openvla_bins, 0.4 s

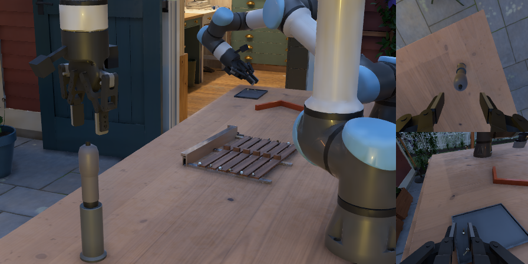R 218 -217 2277, 67 69 -26, -60 31 -74, 20. L -183 -23 939, -1 96 29, -71 -21 67, 63. Camera 513, 1 -96 -29

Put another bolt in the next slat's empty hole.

128 131 129 128 128 128 60 128 128 128 128 128 128 187
